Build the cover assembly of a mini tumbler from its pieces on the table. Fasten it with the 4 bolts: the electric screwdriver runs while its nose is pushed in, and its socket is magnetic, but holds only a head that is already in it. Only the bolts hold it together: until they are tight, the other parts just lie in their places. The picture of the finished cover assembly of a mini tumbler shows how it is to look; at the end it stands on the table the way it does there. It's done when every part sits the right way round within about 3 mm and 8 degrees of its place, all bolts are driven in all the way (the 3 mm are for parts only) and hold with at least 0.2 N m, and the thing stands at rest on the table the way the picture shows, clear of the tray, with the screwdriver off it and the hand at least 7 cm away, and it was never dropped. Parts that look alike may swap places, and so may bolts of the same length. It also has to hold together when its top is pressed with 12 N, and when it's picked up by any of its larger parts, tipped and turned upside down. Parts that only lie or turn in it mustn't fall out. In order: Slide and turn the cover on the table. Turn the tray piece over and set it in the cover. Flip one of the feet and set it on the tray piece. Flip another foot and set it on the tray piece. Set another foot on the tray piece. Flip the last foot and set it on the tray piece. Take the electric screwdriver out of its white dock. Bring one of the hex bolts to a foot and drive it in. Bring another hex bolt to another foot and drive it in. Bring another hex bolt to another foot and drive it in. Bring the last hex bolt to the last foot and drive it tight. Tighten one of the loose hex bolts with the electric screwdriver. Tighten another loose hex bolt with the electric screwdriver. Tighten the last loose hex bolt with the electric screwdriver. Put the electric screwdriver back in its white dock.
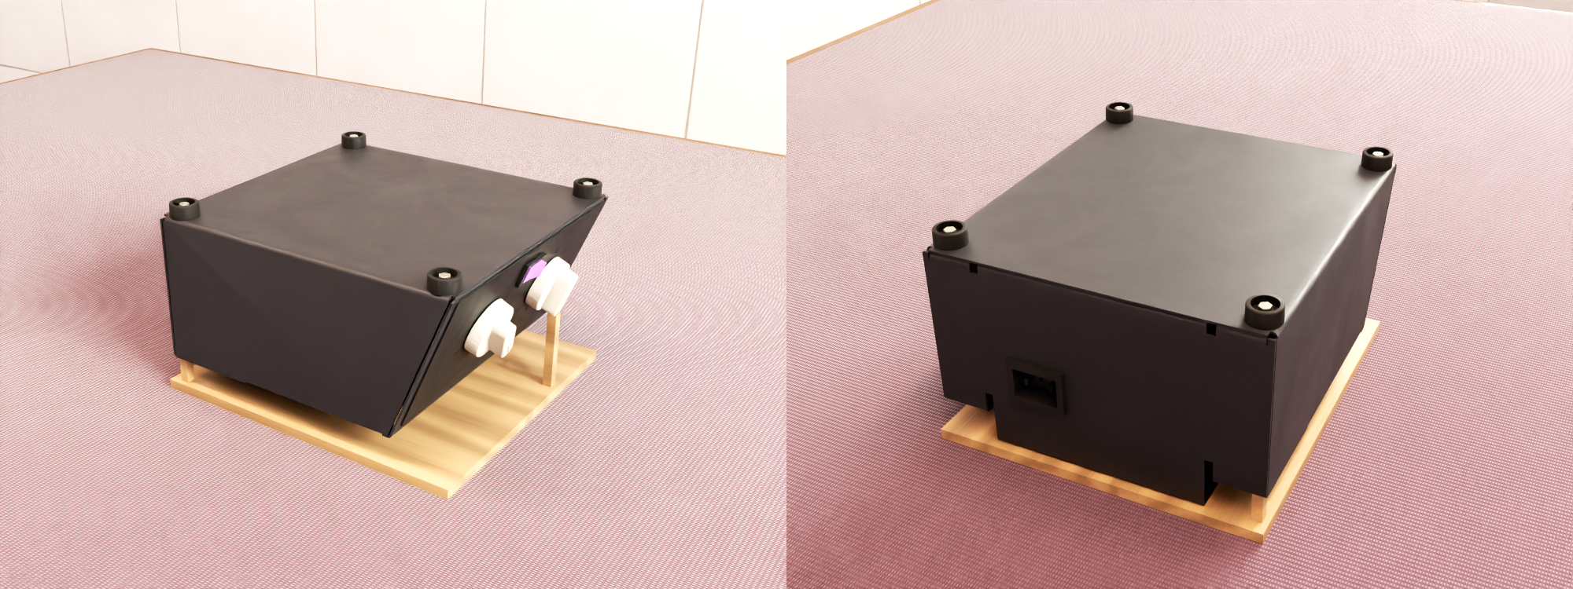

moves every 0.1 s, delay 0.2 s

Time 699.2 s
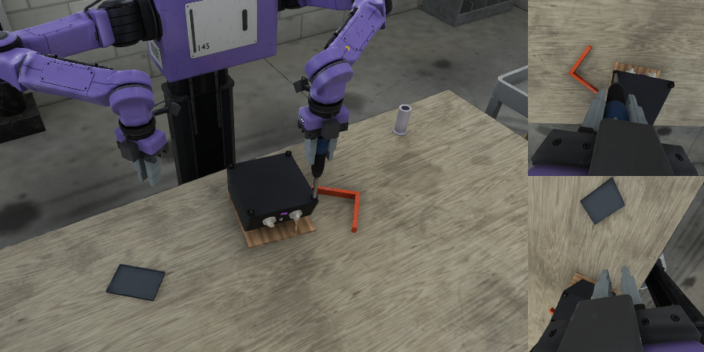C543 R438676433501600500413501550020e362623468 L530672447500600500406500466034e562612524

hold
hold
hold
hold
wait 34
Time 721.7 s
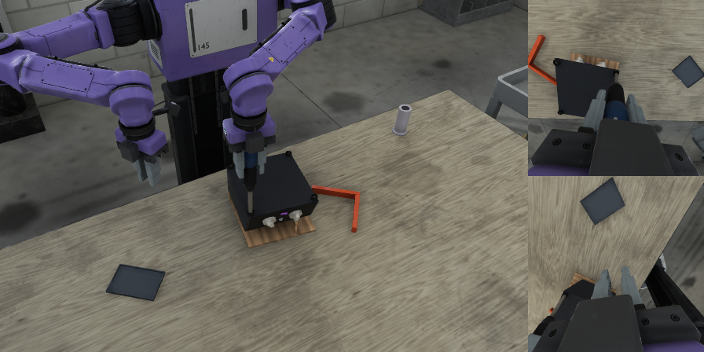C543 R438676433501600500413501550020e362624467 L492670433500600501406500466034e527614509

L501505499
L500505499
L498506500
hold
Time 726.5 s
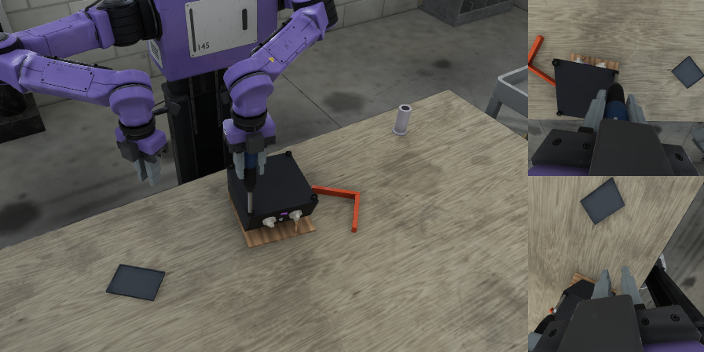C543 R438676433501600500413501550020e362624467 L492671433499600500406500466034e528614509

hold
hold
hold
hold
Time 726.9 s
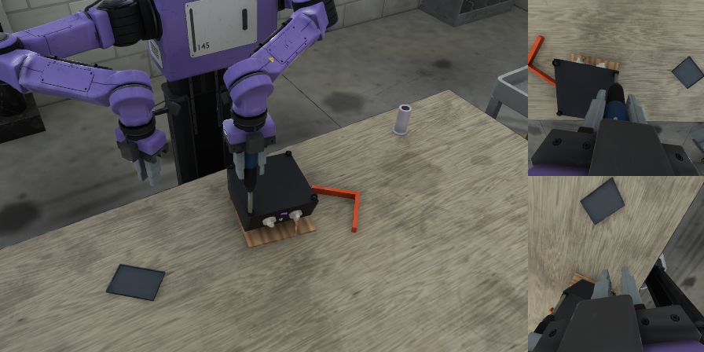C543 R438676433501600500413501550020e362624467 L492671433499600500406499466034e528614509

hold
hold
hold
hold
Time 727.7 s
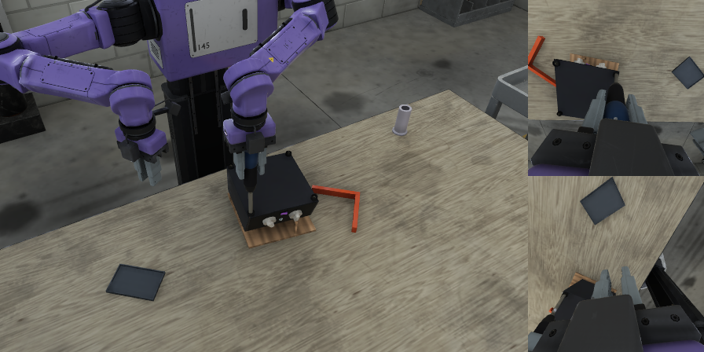C543 R438676433501600500413501550020e362624467 L492671433500600500406500466034e528614509

hold
hold
hold
hold
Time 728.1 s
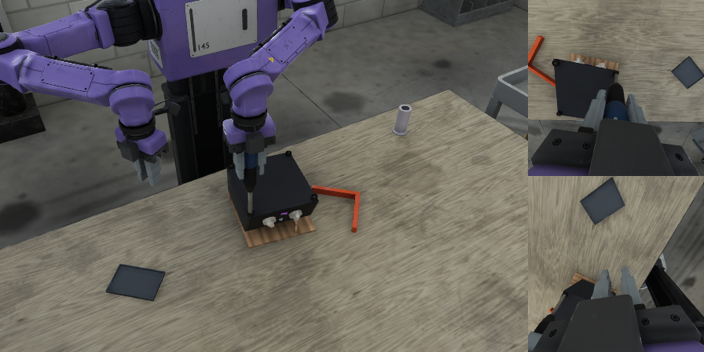C543 R438676433501600500413501550020e362624467 L492671433499600500406499466034e528614509

hold
hold
hold
hold
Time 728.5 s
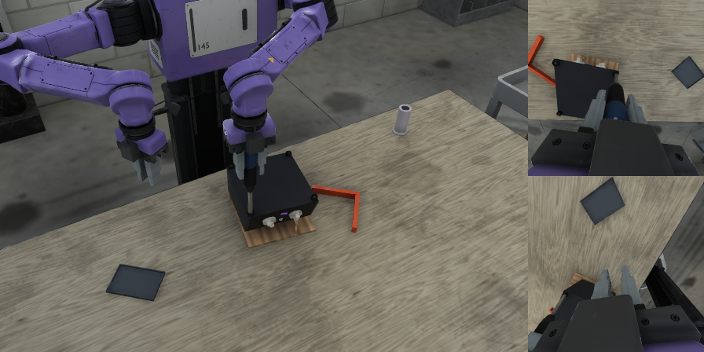C543 R438676433501600500413501550020e362624467 L492671433499600500406500466034e528614509

hold
hold
hold
hold
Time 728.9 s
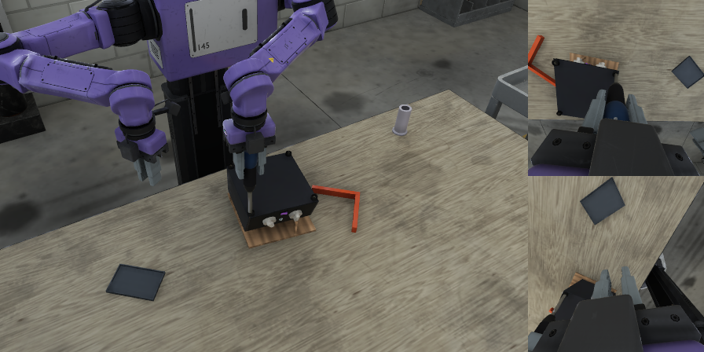C543 R438676433501600500413501550020e362624467 L492671433499600500406500466034e528614509

hold
hold
hold
hold
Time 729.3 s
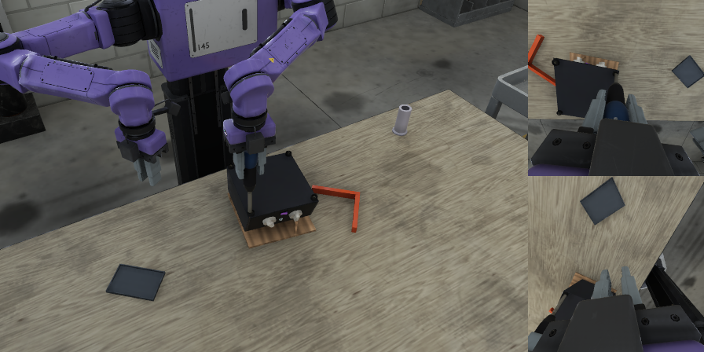C543 R438676433501600500413501550020e362624467 L492671434500600501406500466034e528615509

hold
hold
hold
hold
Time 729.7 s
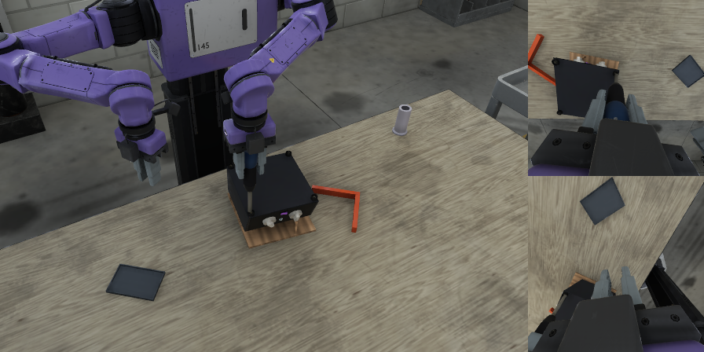C543 R438676433501600500413501550020e362624467 L492671434500600501406500466034e528615509

hold
hold
hold
hold
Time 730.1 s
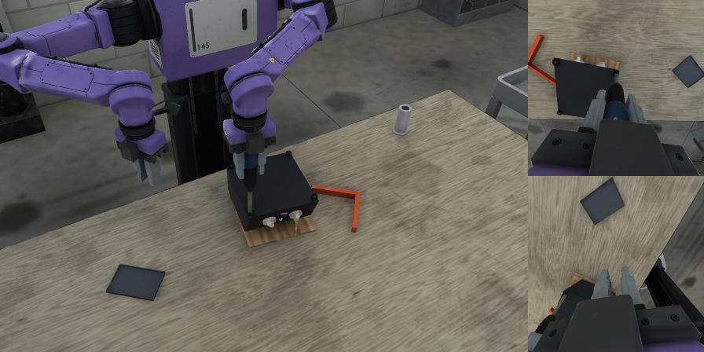C543 R438676433501600500413501550020e362624467 L492671434500600501406500466034e528615509

hold
hold
hold
hold
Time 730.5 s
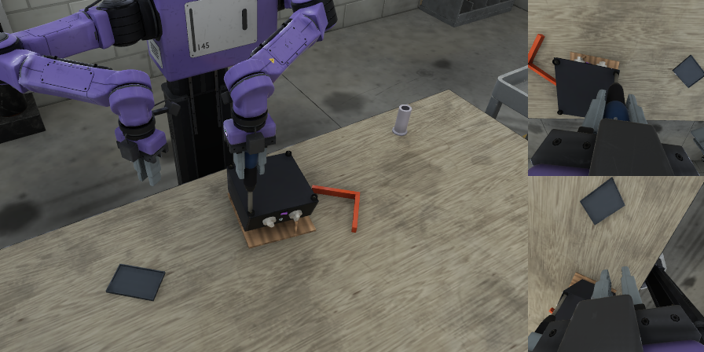C543 R438676433501600500413501550020e362624467 L493671434500600501406501466034e528615509

hold
hold
hold
hold
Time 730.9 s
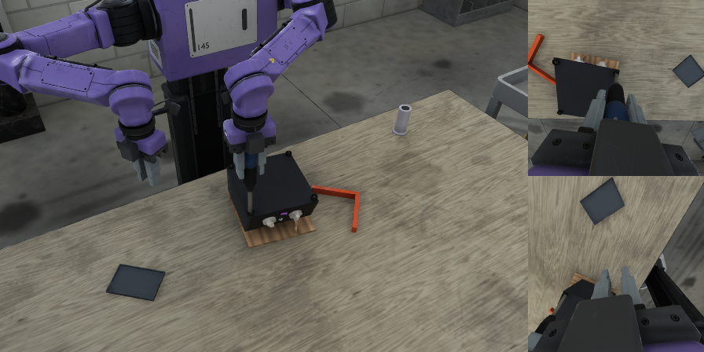C543 R438676433501600500413501550020e362624467 L492671434500600501406501466034e528615509

hold
hold
hold
hold
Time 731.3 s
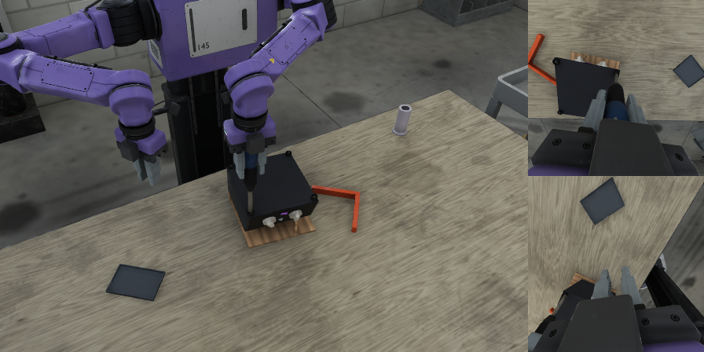C543 R438676433501600500413501550020e362624467 L493671434500600501406501466034e527615509

hold
hold
hold
hold
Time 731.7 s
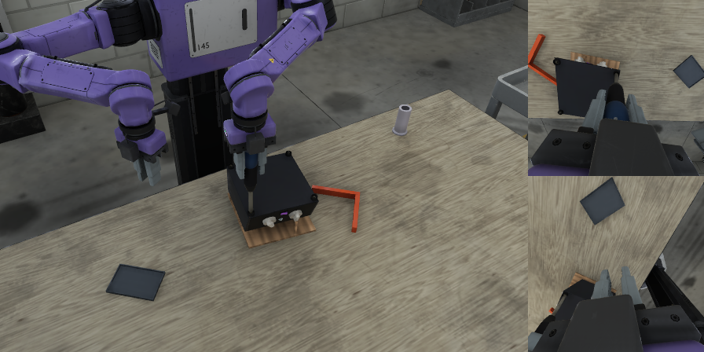C543 R438676433501600500413501550020e362624467 L493671434501600501406501466034e527615509

hold
hold
hold
hold
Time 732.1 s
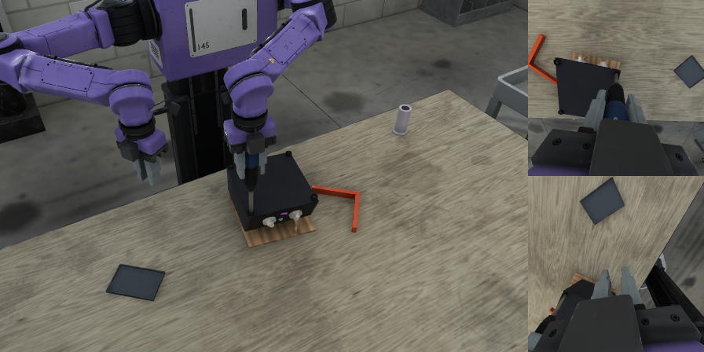C543 R438676433501600500413501550020e362624467 L493671434501600501406501466034e527615509

hold
hold
hold
hold
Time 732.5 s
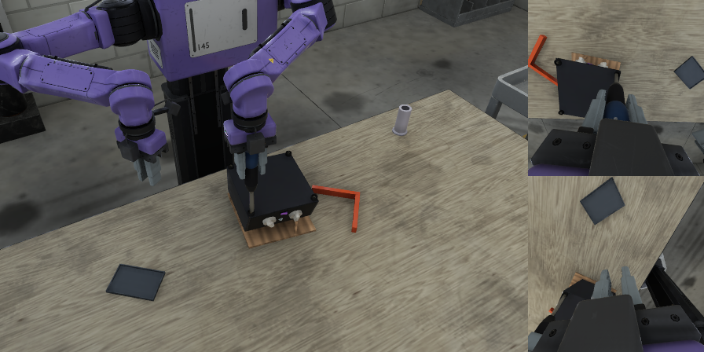C543 R438676433501600500413501550020e362624467 L493671433501600500406501466034e528614509

hold
hold
hold
hold
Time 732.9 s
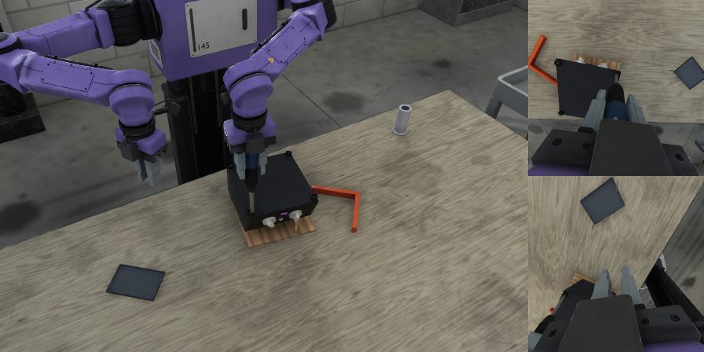C543 R438676433501600500413501550020e362624467 L493671433501600500406501466034e528614509

hold
hold
hold
hold
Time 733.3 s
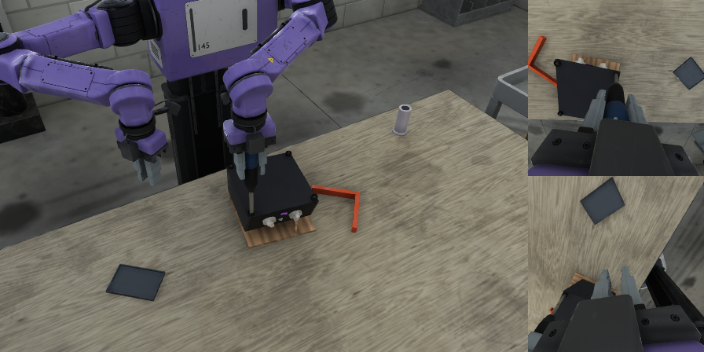C543 R438676433501600500413501550020e362624467 L492671433500600499406500466034e528614509

hold
hold
hold
hold
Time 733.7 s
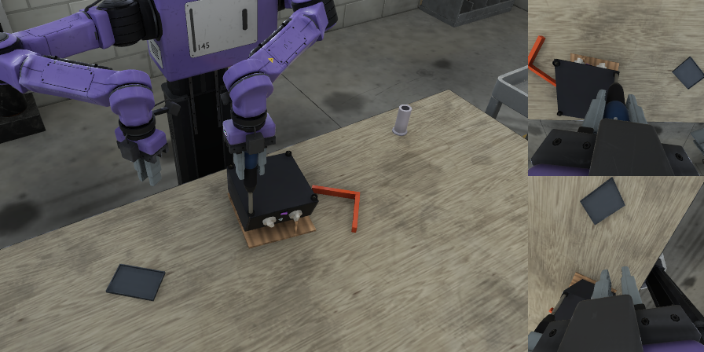C543 R438676433501600500413501550020e362624467 L492671433500600500406500466034e528614509

hold
hold
hold
hold
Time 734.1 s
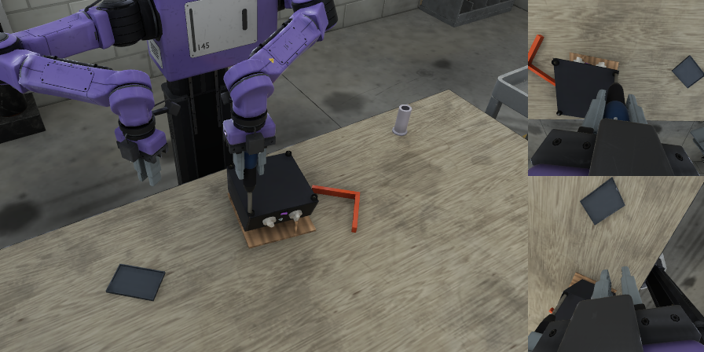C543 R438676433501600500413501550020e362624467 L492671434500600501406500466034e528615509

hold
hold
hold
hold
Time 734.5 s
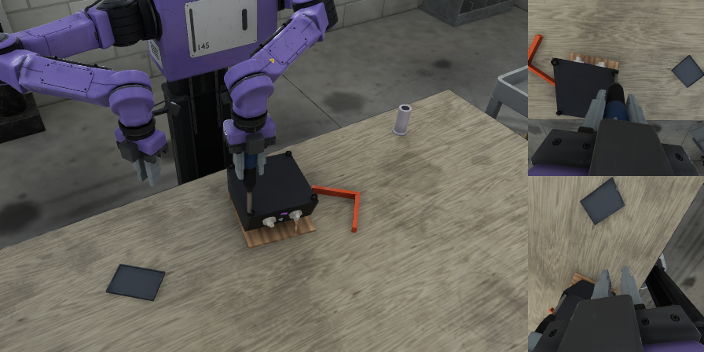C543 R438676433501600500413501550020e362624467 L492671434499600501406500466034e528615509

hold
hold
hold
hold
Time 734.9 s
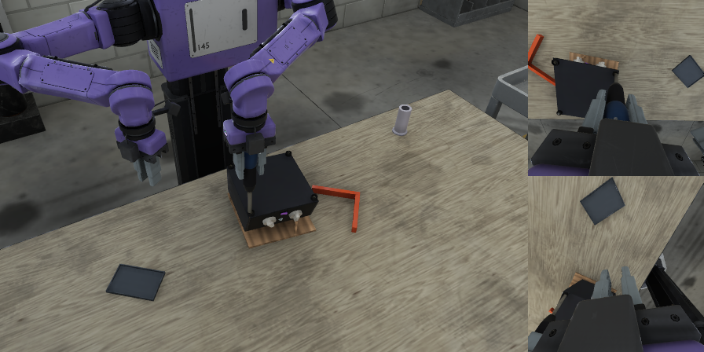C543 R438676433501600500413501550020e362624467 L492671434500600501406500466034e528615509

hold
hold
hold
hold
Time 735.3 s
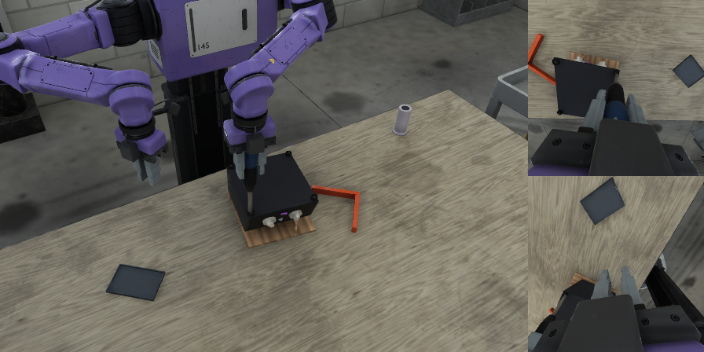C543 R438676433501600500413501550020e362624467 L492671434500600501406501466034e528615509

hold
hold
hold
hold
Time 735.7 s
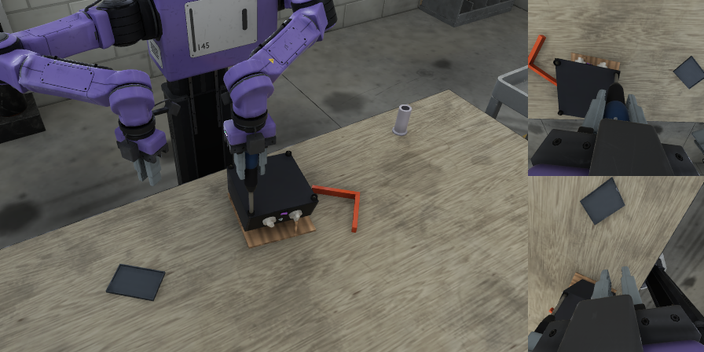C543 R438676433501600500413501550020e362624467 L493671433501600500406501466034e528614509

hold
hold
hold
L499504499
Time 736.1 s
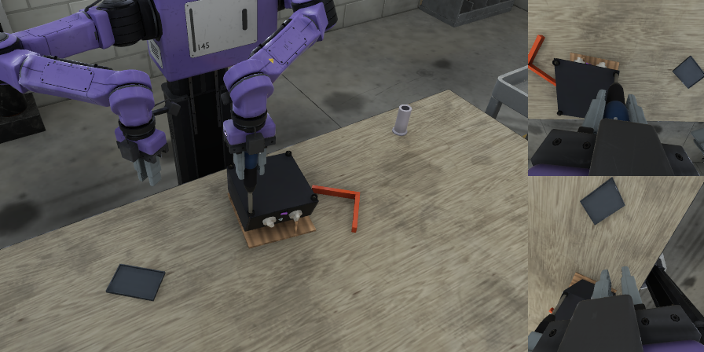C543 R438676433501600500413501550020e362624467 L492671433500600500406500466034e528615509

L501501500
L499497499
L499492500
L500486499
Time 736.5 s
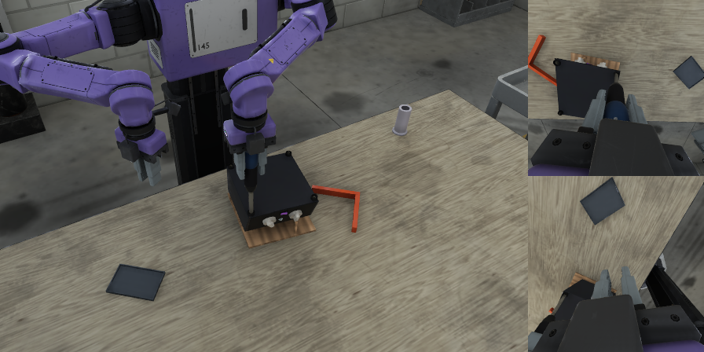C543 R438676433501600500413501550020e362624467 L493671433501600500406501466034e528614509

L500480498
L500478498
L500482499
L500490500
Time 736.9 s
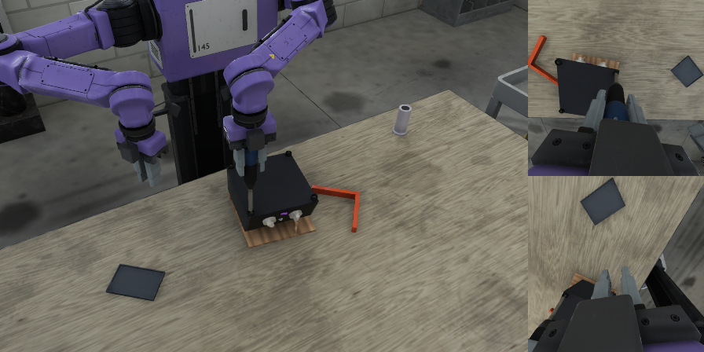C543 R438677432501600500413501550020e362624467 L492667433500600500406500466034e527613509

hold
hold
hold
hold
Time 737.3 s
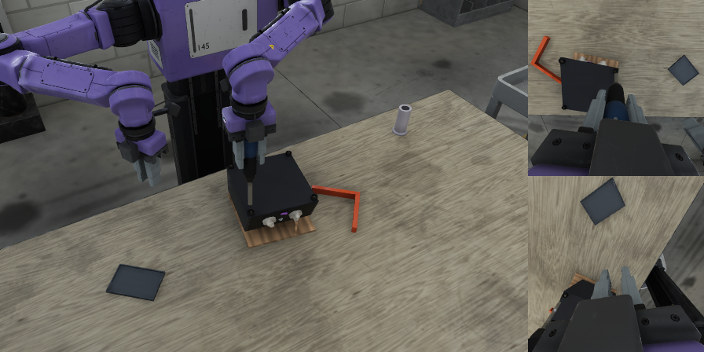C543 R438677432501600500413501550020e362624467 L492663432500600500406500466034e525611510

hold
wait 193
L501502501e503504499
L501506501
L501511502
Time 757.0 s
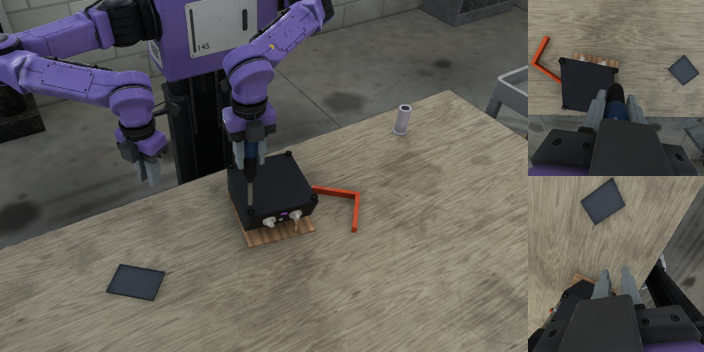C543 R438677432501600500413501550020e362624467 L492663432500600500406500466034e525611510

L501513503
L500512502
L500509501
L499506501
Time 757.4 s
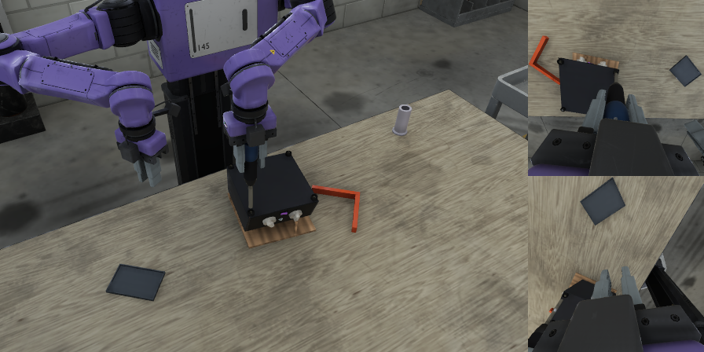C543 R438677432501600500413501550020e362624467 L493666433500600500406500466034e527613509

L500504501
L500502501
hold
hold
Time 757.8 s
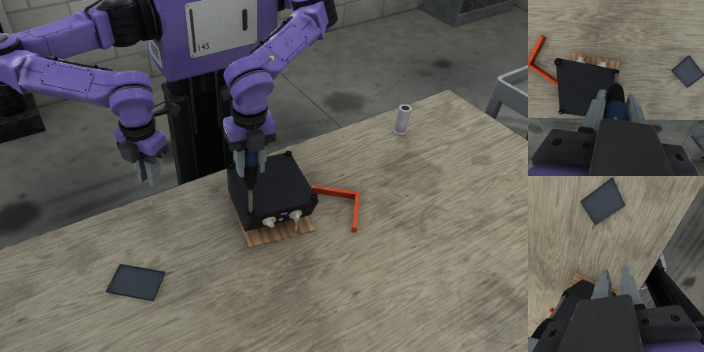C543 R438677432501600500413501550020e362624467 L492669433500600500406500466034e528614509

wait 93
L500500501
L500501501
hold
hold
L501500501
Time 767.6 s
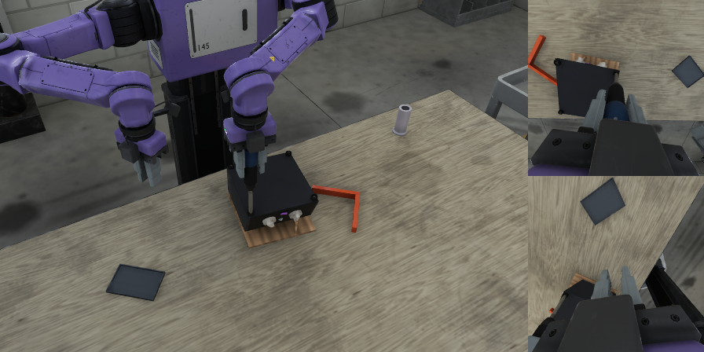C543 R438677432501600500413501550020e362624467 L492670433500600500406500466034e528614509

hold
L500500501
L500500500
hold
